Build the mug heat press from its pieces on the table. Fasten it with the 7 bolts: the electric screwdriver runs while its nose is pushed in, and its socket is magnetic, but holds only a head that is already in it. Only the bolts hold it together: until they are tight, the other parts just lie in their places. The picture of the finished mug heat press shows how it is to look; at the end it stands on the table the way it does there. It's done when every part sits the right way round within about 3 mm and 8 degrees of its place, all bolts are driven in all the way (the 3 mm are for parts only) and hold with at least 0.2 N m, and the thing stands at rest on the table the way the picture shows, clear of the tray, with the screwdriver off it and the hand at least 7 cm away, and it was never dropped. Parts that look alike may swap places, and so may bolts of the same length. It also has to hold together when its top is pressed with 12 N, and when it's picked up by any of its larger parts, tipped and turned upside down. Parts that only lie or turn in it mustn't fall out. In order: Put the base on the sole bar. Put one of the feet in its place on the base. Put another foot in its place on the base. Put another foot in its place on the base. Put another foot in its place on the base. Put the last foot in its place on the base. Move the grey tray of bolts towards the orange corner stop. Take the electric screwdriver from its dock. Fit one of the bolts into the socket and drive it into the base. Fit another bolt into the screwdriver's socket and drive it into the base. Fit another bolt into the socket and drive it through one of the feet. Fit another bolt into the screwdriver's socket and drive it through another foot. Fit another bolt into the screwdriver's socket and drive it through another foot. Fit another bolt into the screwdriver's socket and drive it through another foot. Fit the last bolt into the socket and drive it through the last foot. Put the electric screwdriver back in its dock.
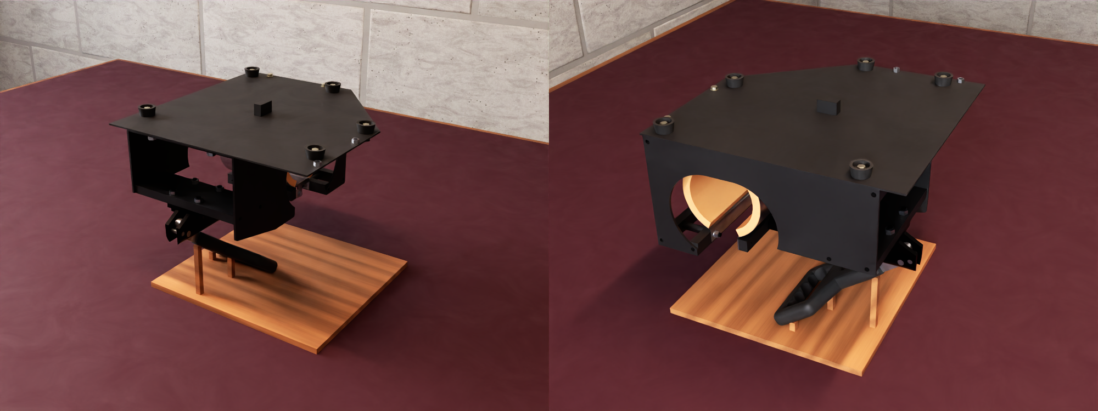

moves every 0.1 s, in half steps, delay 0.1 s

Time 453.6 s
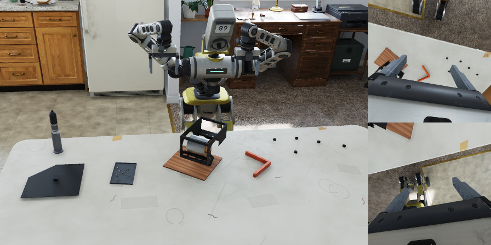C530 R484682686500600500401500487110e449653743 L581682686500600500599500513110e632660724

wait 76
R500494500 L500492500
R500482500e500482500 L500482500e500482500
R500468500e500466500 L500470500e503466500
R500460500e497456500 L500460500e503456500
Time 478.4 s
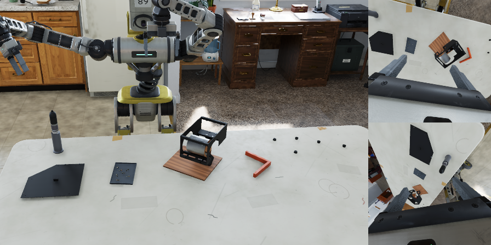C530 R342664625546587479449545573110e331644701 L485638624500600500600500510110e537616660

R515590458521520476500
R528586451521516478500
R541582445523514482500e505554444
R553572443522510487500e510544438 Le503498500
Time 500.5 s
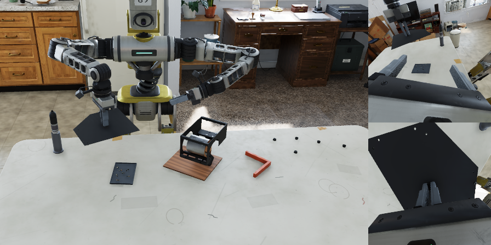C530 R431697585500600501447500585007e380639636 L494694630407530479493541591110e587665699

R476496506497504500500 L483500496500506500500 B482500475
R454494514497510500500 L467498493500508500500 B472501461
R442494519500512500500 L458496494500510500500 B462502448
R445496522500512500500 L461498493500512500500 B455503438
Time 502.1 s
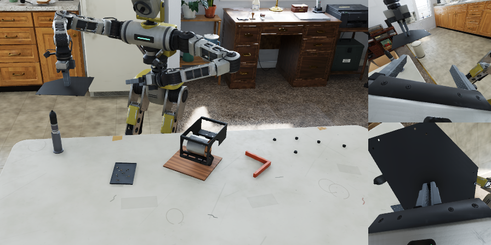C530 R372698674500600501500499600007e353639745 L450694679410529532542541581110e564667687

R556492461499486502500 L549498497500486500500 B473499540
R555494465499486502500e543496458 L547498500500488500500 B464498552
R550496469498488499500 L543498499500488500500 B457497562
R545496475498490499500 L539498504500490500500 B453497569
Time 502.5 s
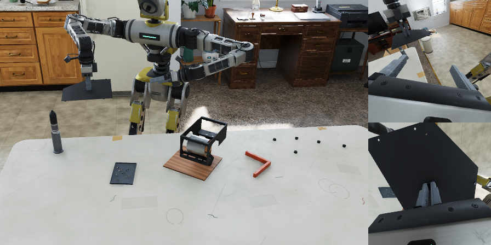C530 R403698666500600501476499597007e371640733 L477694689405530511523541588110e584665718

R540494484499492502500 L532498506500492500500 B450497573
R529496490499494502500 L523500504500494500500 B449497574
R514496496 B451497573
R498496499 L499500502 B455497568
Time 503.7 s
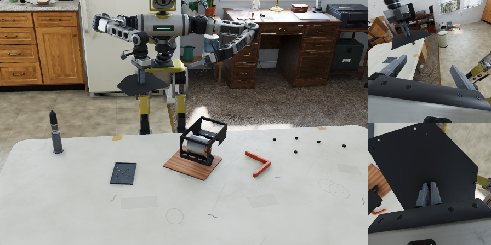C530 R457697689500600500442500581007e404640738 L517694738408529473487541590110e606666813

R541496495499492502500 L525502511500494500500 B530501546
R555496497499488502500 L533500517500490500500 B536502557
R551496499500488500500 L529500519500490500500 B542503565
R541498501500492500500 L523500517500492500500 B545503571
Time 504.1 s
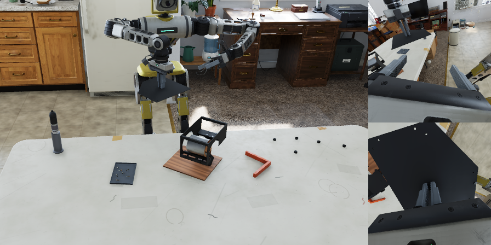C530 R487697674500600500426500567007e422640717 L536694734415530455469541586110e609664822

R533498504500494500500 L517500514500494500500 B547503575
R522498505500494500500 L511500512500494500500 B548503575
R510496503 B547503573
R500496500 L500500500500500500500 B543503567
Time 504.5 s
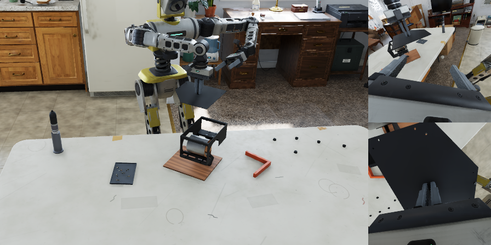C530 R531697662500600500411499545007e459641690 L562694733431530434447541574110e609663838

R488496498498504499500e487490500 L495500493500504500500 B538503560
R477494493498506499500 L491498489500506500500 B531502550
R466494487500508500500 L486498483500508500500 B524501538
R456496481500510500500 L482498475500510500500 B515500524
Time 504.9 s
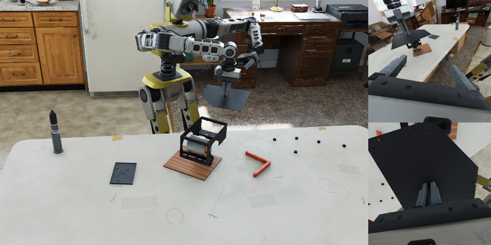C530 R559697658500600500405500532007e486640672 L579694732440530425437541566110e609664844

R450496476500512500500 L479500469500512500500e525504455 B507500510
R445494475500512500500 L476500467500512500500 B506500495
R441494477500512500500 L476498464500512500500 B512500480
R441498474500514500500 L475500461500512500500 B522499466
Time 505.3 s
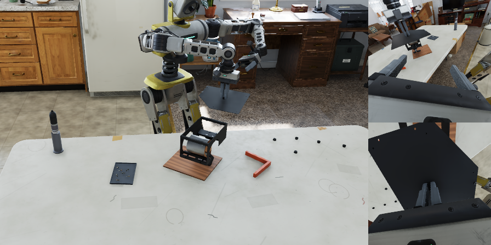C530 R552697651500600500408500539007e484639665 L578694724435529430442541571110e615665836

R443500475500514500500 L475502461500512500500 B532498453
R445498482500512500500 L475500468500512500500 B541498442
R451498487500510500500 L478500473500512500500 B546498434
R461498493500510500500 L481500479500510500500 B549497429
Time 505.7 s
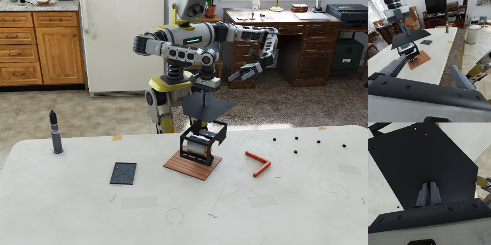C530 R529697629500600499420500560007e464639656 L571694694420529448461541583110e631667798

R470498498502508501500 L483500486500506500500e502496470 B550496426
R477496499 L487498494498504499500 B549496427
B546497431
R507494501498498499500 L505500504500498500500 B542498438
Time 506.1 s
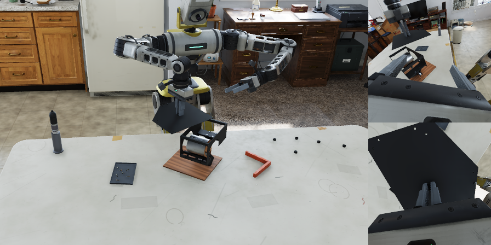C530 R501698608500600501439499579007e444640650 L560694660409529470484541590110e643667745

R523494501498496499500 L512500507500496500500 B535498448
R534496497500492500500e529492490 L519500511500492500500 B527499460
R541496495499490502500 L527498515500490500500 B517500474
R550494493499490502500 L534500518500488500500 B507500488
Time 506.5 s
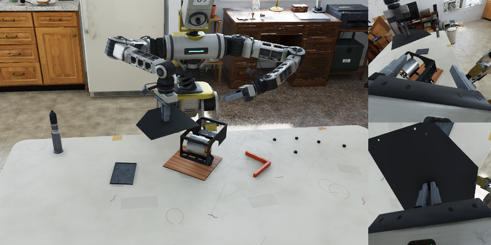C530 R490698597500600501447500585007e436639646 L553694641407530480494541591110e646667712

R558494494499488502500 L539500519500488500500
R549494494498490499500 L531498516500490500500
R531496495498494499500 L519498511500494500500
R514498496 L509500505
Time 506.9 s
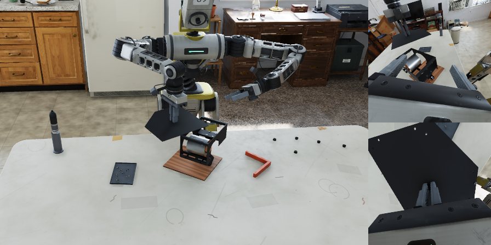C530 R499697595500600500442500581007e444639642 L559694644408530474487541590110e648666717

R504498501500498500500
hold
hold
hold
hold
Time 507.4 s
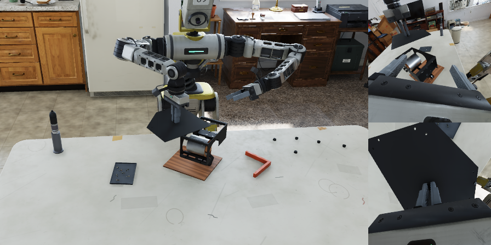C530 R500697595500600500441500581007e446639642 L560694644408530474487541590110e649665719

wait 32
R505498504500498500500
R512498510500494500500
R523502522500488500500
R537506534500482500500
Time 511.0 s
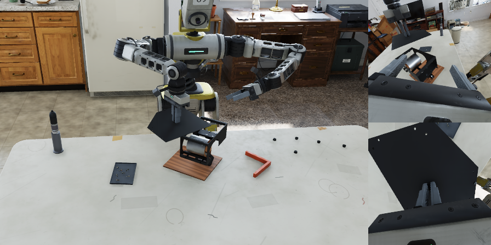C530 R501698596500600500439500580007e446639642 L560694644408530474487541590110e649665719

R549508541500476500500
R557508548500470500500
R557506553500470500500
R551508554500472500500
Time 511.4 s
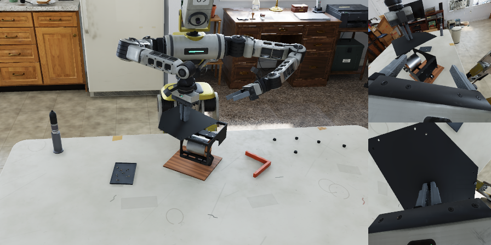C530 R511700604500600500427500568007e449639641 L560694644408530474487541590110e649665719

R545510549500476500500
R539512538500480500500
R532516530500484500500
R526522525500488500500
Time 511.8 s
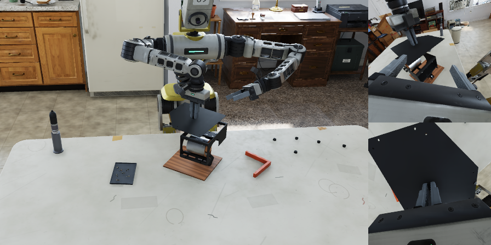C530 R521703614500600500415500553007e454640640 L560694644408530474487541590110e649665719

R519526518500492500500
R511528509500496500500e510506498
R503522505500498500500
R500508503
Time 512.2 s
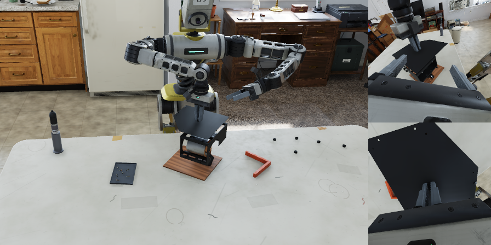C530 R525708618500600500412500548007e457642639 L560694644408530474487541590110e649666719

hold
R500496500
hold
hold
hold
R500498500
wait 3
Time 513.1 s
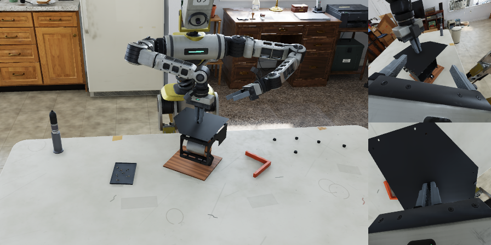C530 R525710618500600500412500547007e457642639 L560694644408530474487541590110e649666719

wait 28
R502500501
R502506504498500499500
R502510504
R502508501
R501504498
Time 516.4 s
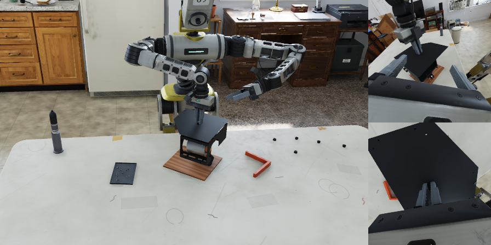C530 R526712619500600499412500547007e457643639 L560694644408530474487541590110e649666719

R500504500
R500504500
hold
R498498499
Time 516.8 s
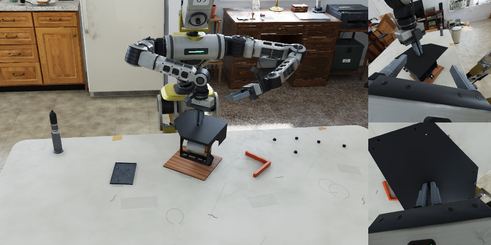C530 R526714619500600500412500547007e458644638 L560694644408530474487541590110e649666719

hold
hold
hold
hold
hold
R500498500
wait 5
R502496501
hold
hold
hold
R501498498
hold
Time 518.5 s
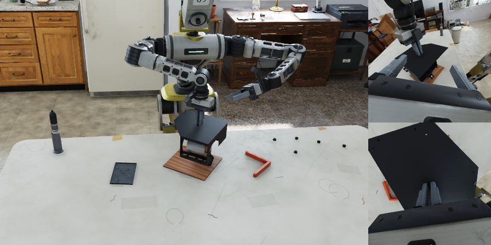C530 R526714619500600500412500547007e458644638 L560694644408530474487541590110e649666719

hold
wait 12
R500496503
R499496504
hold
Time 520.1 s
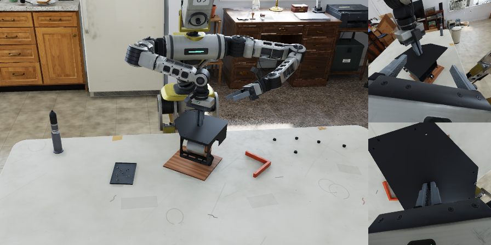C530 R526714619500600500412500547007e458644638 L560694644408530474487541590110e649666719

hold
hold
R500498500
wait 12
R500500500500500500518
hold
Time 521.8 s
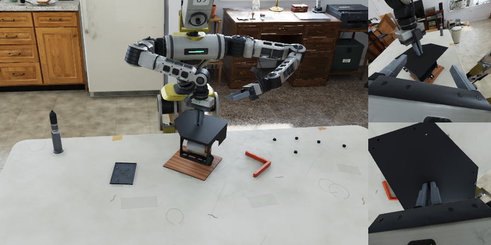C530 R526714619500600500412500547007e458644638 L560694644408530474487541590110e649666719

hold
hold
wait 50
L500500500500500500497
R498492499 L506506502503500497500
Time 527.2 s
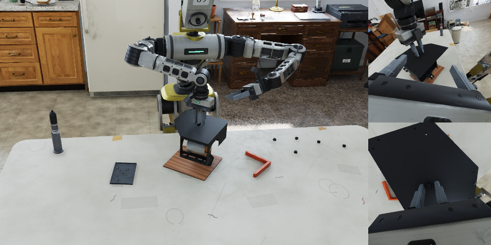C530 R526714619500600500412500547025e458644638 L560694644408530474487541590110e649666719

R498480499 L513514506508498494492
R493466502500502500500 L525526511514496486500
R483454504501506498500 L540538515522494480487
R464456506505516497500 L557550519530490470500
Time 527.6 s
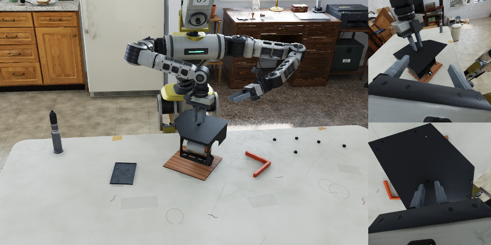C530 R525710619500600500412500548025e457642639 L563697645410536474488536592099e649665720

R444470508510526495500 L573562525535484464487
R424480509511534493500 L585568530539480460500
R410482513511540491500e404496534 L591570535540478455486
R403480512512542489500 L593572539540474453500
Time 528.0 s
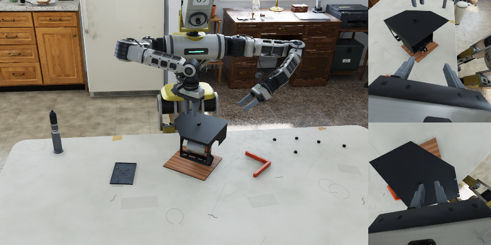C530 R514703621504600505422500562025e444640642 L578709651425562478484516597073e649663727

R400478510512544489500 L594574540537472453487
R399478509510544488500 L594578540534470450500
R399482511509544486500 L596580542531468451480
R402480514509542486500 L591574540527468452500
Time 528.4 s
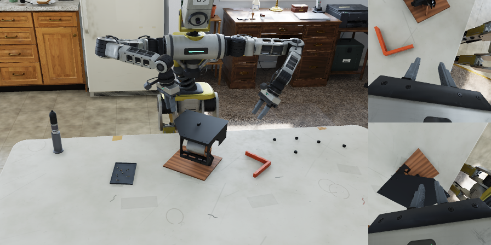C530 R495699622514599509443501582025e421642653 L595723658451586485469498595046e649662732

R406476512509542486500e423522582 L590566536524468453500
R416478510505538488500 L578558532518472457500
R427484509503532490500 L560554525513478466500
R442490506504522493500 L537546515508486478500
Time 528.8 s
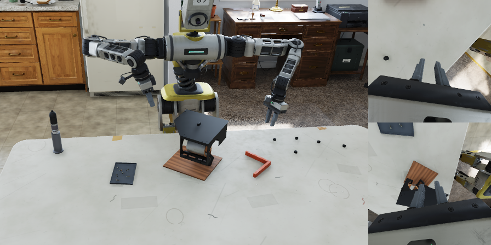C530 R472694625529596507474501597025e404647670 L617740667489599497444497583026e649664733

R459494502502516494500 L516540506505494488500e501500480
R476496501500510497500 L506526502
L502510501500500497500
hold
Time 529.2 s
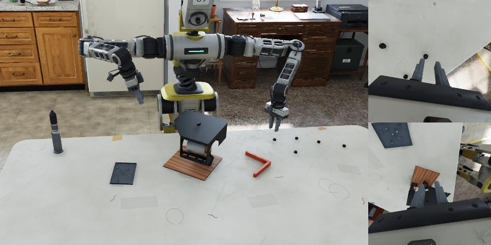C530 R463692626534594504487500599025e398651679 L622747669500600500438500579026e649664729

L498500499500500500500
hold
R498500499
hold
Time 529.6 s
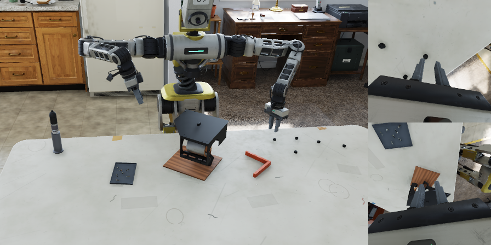C530 R463692626534594504487500599025e398651679 L622748669500600500438500579026e649664729

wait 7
L503508500
L507518498
L510530495
L514538493
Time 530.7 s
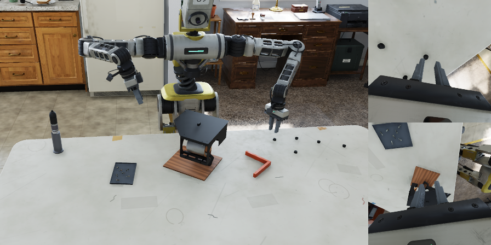C530 R463692626534594504487500599025e398651679 L622750669500600500438500579026e649665729

L511538496
L507534498
L501528498
L501524498
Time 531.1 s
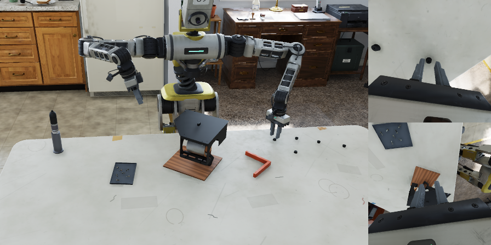C530 R463692626534594504487500599025e398651679 L624758668500600500438500579026e649667725

L501520498
L500516497
hold
L498504499
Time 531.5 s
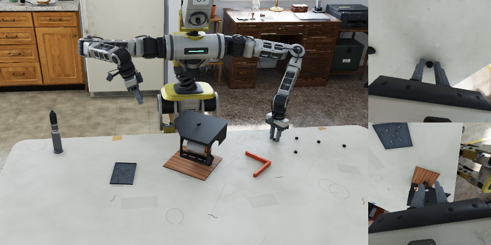C530 R463692626534594504487500599025e398651679 L625762667500600500438500579026e649668723

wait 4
L497500500
L499494502
L499490502
hold
